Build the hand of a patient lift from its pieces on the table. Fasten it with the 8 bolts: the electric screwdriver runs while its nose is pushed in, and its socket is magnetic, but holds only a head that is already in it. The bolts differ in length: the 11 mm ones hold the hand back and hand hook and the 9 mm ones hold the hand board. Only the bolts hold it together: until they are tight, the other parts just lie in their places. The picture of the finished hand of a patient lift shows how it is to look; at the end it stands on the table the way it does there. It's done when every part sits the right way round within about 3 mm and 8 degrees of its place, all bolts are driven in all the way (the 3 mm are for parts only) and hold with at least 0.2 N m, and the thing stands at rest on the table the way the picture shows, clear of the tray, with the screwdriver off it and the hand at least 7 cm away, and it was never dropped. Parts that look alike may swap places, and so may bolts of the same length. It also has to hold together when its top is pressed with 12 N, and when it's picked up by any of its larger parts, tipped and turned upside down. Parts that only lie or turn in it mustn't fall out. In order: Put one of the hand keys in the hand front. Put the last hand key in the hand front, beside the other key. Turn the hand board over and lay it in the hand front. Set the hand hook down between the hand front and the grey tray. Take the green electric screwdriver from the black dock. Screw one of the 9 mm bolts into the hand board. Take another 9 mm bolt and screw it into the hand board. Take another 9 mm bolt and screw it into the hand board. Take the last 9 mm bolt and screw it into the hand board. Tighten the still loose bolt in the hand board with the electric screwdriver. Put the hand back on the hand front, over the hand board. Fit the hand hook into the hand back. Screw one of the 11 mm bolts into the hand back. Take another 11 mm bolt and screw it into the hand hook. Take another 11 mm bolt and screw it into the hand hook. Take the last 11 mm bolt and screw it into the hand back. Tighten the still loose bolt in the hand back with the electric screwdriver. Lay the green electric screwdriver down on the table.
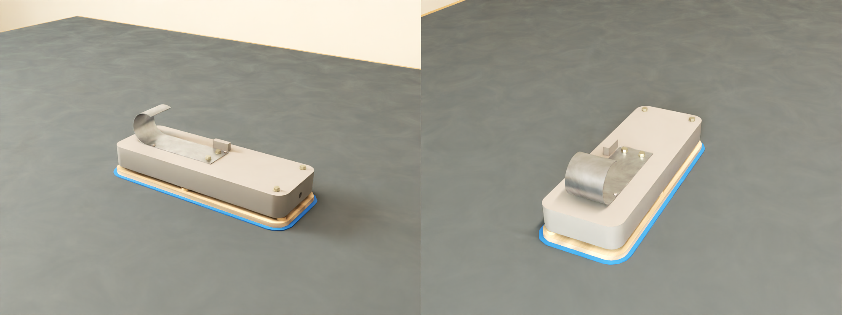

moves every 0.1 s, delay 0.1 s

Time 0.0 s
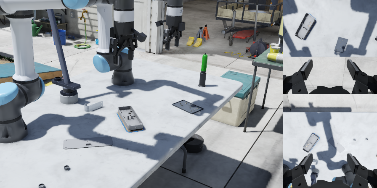C523 R488591542500600499444499417085 L542599628500600500555500583086

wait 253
R499502499500500500460
R496505496500500500460
R492510491500501500460
R488516485500502500473
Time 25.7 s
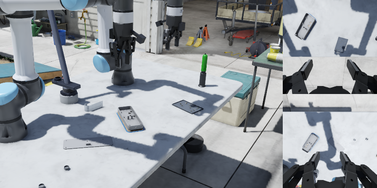C523 R486593540500600499444499417044 L542599628500600500555500583086

R483522480
R480528476500502500500
R478532474
R478534475499502500500
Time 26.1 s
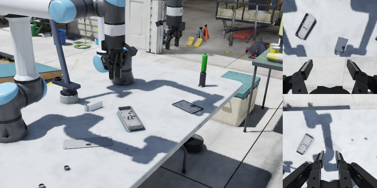C523 R478606529500600500442500419031 L542599628500600500555500583086

R478534476499503500500
R479536476
R479537477499502500500
R479538477499503500500
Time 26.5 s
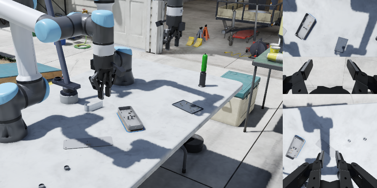C523 R469619520500600500439500420030 L542599628500600500555500583086

R480538477
R481537477499502500500
R481538477499503500500
R481538478
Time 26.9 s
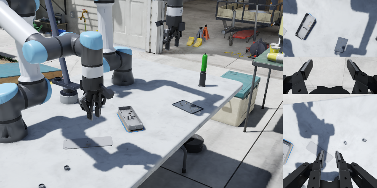C523 R461636510500600500436499423030 L542599628500600500555500583086

R481539479499502500500
R482538479499503500500
R482539479
R483540480500502500500
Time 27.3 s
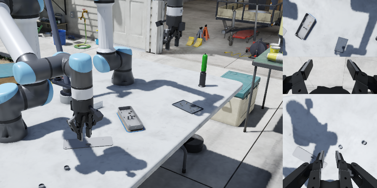C523 R452653500500600500434499425030 L542599628500600500555500583086

R484538482499503500500
R486534484499502500500
R489526487499501500500
R492518491499501500500
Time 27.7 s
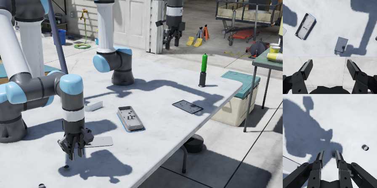C523 R446669493500600500432500427030 L542599628500600500555500583086

R496510496
R498504498
hold
hold
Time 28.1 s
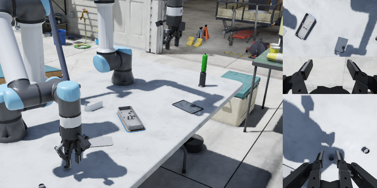C523 R444673491500600499431499428030 L542599628500600500555500583086

hold
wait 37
R499501501
R497503503
R493506506
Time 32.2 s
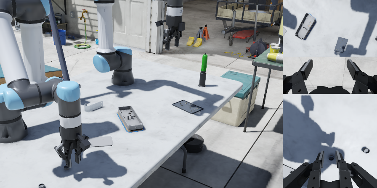C523 R444673491500600499431499428030 L542599628500600500555500583086

R489508508
R487510509
R487512509
R490511507
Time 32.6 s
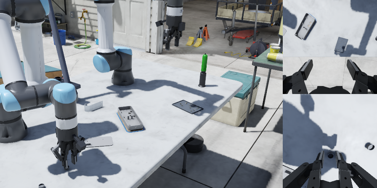C523 R439677495500600499431499428030 L542599628500600500555500583086

R494509504
R497507502
R499505501
hold
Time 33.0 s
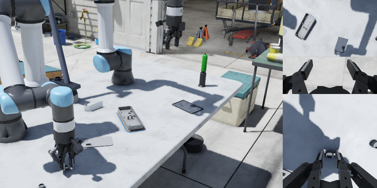C523 R437681496500600499431499428031 L542599628500600500555500583086

R500501500
R500501500
hold
R500500500500500500470
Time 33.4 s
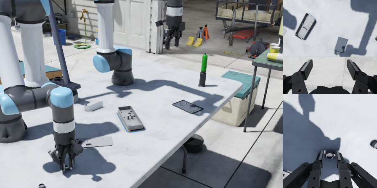C523 R437681496500600499431499428031 L542599628500600500555500583086

hold
hold
hold
hold
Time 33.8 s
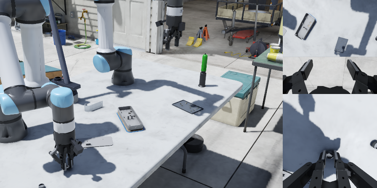C523 R437681496500600499431499428020 L542599628500600500555500583086

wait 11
R500496501
R501491502500499500500
R503486504500495500500
R504484506500492500500
R505484510500489500500
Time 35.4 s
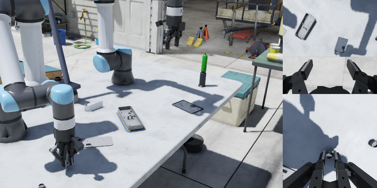C523 R437678497500600499433499425020 L542599628500600500555500583086

R506485513501485500500
R508486515501482500500
R508489516500482500500
R508490517500482500500
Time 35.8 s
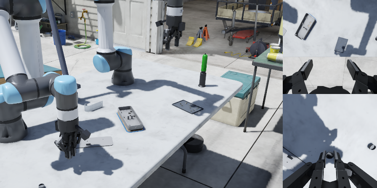C523 R440671503500600499451499413020 L542599628500600500555500583086

R508490517501482500500
R509491517501481500500
R509493517500481500500
R509494517500482500500
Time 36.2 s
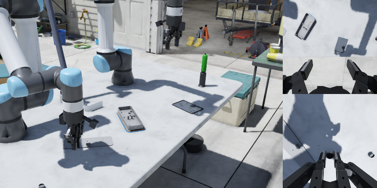C523 R443667510500600499478499403020 L542599628500600500555500583086

R509496518500482500500
R510499519501481500500
R510500519501481500500
R510500518500481500500
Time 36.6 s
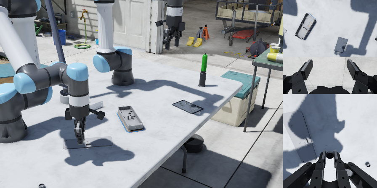C523 R448665518500600499506499400020 L542599628500600500555500583086

R510500518500482499500
R510500519501482499500
R509500519501482500500
R509500519500481500500
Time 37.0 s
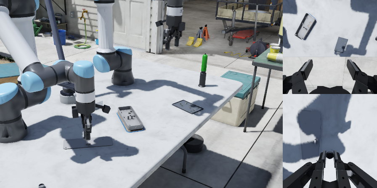C523 R452665527500600499534499406020 L542599628500600500555500583086

R509500519500481500500
R509500519500482500500
R510500519501482500500
R510500518501482499500
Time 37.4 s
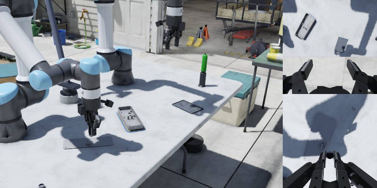C523 R456665535499600498559499419020 L542599628500600500555500583086

R510500518501482499500
R510499519500481500500
R509499519500481500500
R509500519500482500500
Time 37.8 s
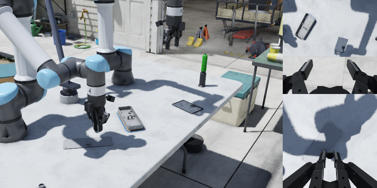C523 R460665543500600499579499439020 L542599628500600500555500583086

R510501518501482500500
R510500518501481500500
R509500519501482499500
R510500519500482499500
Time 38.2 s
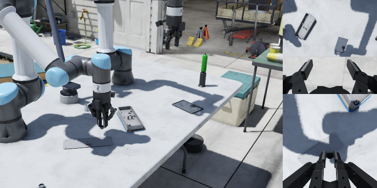C523 R465665552499600499593500464020 L542599628500600500555500583086

R510500519500482500500
R510500519500481500500
R510500519501481499500
R510500519501482500500
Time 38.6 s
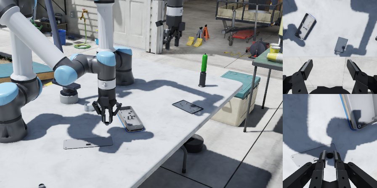C523 R469665560500600499600500492020 L542599628500600500555500583086

R509500519500482500500
R509500519500482500500
R510500519501482499500
R510500518501481499500
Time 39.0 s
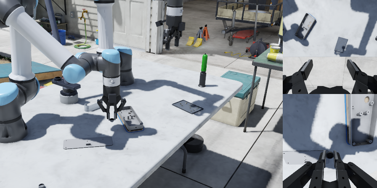C523 R474665570500600499597500523020 L542599628500600500555500583086

R509500518500481500500
R509500519500481500500
R509499519500482500500
R509500519501482500500
